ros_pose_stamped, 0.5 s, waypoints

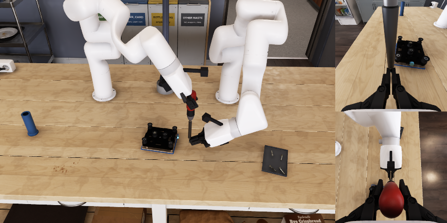R 491 118 297, 0 51 -86, 100 0 0, 34. L 490 144 95, 0 -90 -44, -100 0 0, 3. Camera 1351 71 936, -78 -4 -63, -4 100 -1
right_pose: {position: {x: 0.4907, y: 0.1175, z: 0.2969}, orientation: {x: -0.681, y: -0.684, z: -0.187, w: 0.184}}
right_gripper: {position: 0.0344}
left_pose: {position: {x: 0.4900, y: 0.1441, z: 0.0953}, orientation: {x: 0.599, y: -0.599, z: 0.374, w: 0.376}}
left_gripper: {position: 0.0029}

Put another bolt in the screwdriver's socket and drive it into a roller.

right_pose: {position: {x: 0.4902, y: 0.1166, z: 0.2978}, orientation: {x: -0.596, y: -0.759, z: -0.166, w: 0.204}}
right_gripper: {position: 0.0000}
left_pose: {position: {x: 0.4959, y: 0.1426, z: 0.0961}, orientation: {x: 0.529, y: -0.659, z: 0.336, w: 0.416}}
left_gripper: {position: 0.0000}
